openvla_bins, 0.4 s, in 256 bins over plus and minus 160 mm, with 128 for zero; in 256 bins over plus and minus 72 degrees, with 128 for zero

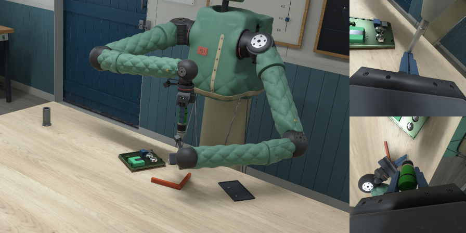R 32 8 1812, -9 94 34, 19 -32 93, 36. L 19 181 1862, -13 10 99, 99 -5 13, 1. Base. Camera 898, 9 -93 -35

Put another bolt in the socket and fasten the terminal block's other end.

127 128 128 130 106 120 61 128 128 128 128 128 128 0 128 128 128
